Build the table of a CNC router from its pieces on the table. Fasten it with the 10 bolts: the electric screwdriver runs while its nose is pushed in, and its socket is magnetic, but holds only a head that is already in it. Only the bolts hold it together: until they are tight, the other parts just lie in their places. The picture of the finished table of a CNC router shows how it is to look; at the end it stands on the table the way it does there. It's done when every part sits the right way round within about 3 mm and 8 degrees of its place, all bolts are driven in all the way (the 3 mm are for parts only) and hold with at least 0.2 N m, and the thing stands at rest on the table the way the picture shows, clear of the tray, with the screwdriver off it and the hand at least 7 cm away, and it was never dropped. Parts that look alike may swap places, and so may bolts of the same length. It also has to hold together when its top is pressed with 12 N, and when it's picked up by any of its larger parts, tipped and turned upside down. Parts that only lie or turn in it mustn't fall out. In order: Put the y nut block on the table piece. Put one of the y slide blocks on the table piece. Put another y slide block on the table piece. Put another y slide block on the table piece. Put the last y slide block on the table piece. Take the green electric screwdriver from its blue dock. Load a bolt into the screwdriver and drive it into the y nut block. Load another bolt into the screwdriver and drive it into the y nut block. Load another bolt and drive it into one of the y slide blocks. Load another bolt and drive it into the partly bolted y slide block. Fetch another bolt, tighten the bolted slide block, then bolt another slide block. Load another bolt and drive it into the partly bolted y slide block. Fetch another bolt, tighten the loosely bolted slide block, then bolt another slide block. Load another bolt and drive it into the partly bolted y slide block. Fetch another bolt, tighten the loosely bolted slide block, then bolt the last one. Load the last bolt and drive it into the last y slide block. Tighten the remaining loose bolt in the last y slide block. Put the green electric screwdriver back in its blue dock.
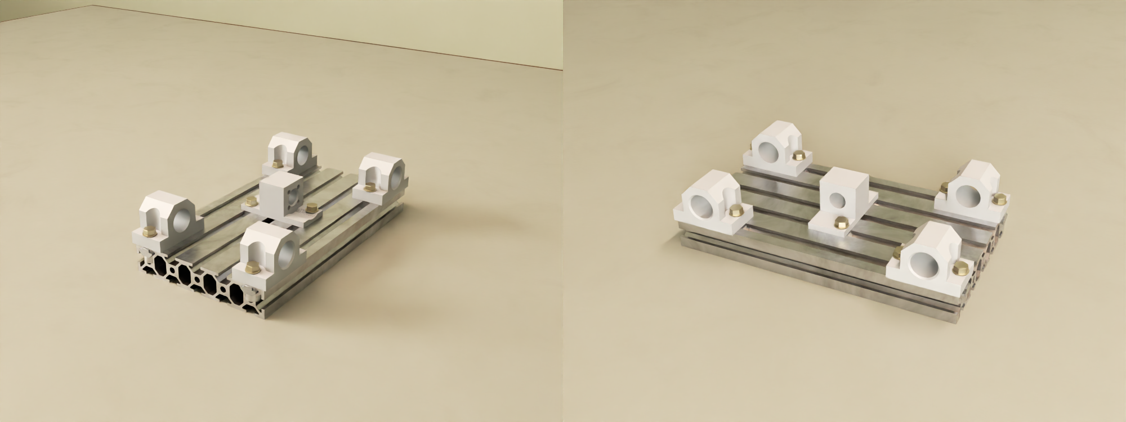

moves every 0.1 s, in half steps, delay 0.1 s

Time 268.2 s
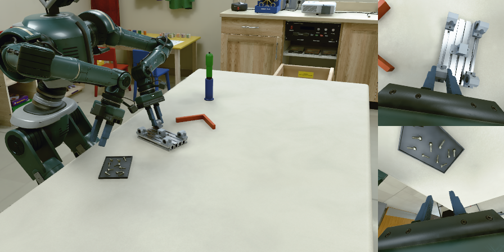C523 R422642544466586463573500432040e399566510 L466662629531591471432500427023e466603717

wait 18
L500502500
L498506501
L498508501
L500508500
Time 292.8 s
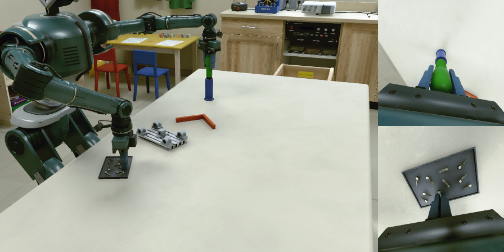C523 R445671552501600500506500600003e396578507 L521630729501600500563500422036e448581745

L500500500500500500490
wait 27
R500486500 L500488500
R500464500 L500470500
R498446504504504502500 L500448500
R499440511510510505500 L502430499
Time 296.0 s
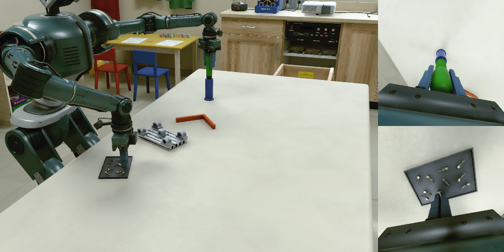C523 R445668552501600500506500600003e395577507 L521629729500600500563500422036e448580745

R503456519515518511500 L500412497
R505480524520522514500 L499400498
R505496527523524517500 L491404487e514474488
R505500527523524517500 L481418466
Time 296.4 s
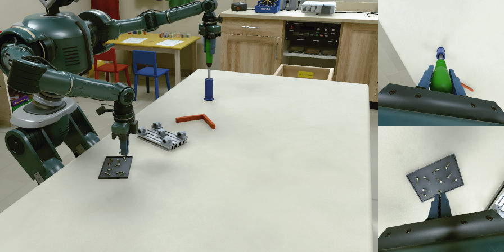C523 R445658556494599510518491598003e394574506 L521610729501600500563500422036e451577743

R508498527523524514500 L469448440
R505500527523526514500 L459478416
R505498527522526516500 L453494403
R507498526522524516500 L452498402
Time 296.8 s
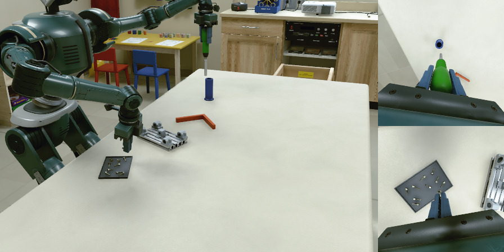C523 R446658562486595529537478590003e395577507 L515598717501600501563500422036e452575742

R508496527522524516500 L452500402e509498492
R508496527522524516500 L453500400
R508496527523526514500 L450502400
R508498527523526514500 L449502401e525496473
